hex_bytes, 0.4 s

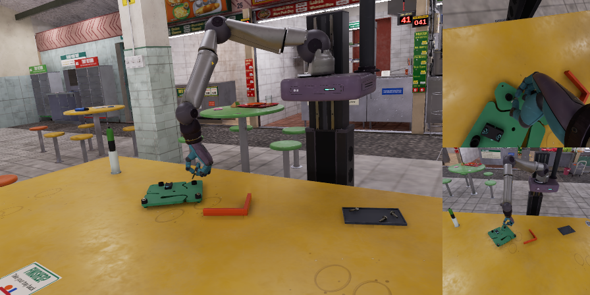R -129 370 1210, -48 87 10, 88 48 3, 0, tips 17 35 106, 19 56 108, 6 44 71, -10 40 63, -21 39 57. Base. Camera 421, -2 22 98, 100 8 0

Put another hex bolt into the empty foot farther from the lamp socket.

83B82482C8187EB802FFF800800800800800800800800800800800800800800800800800800
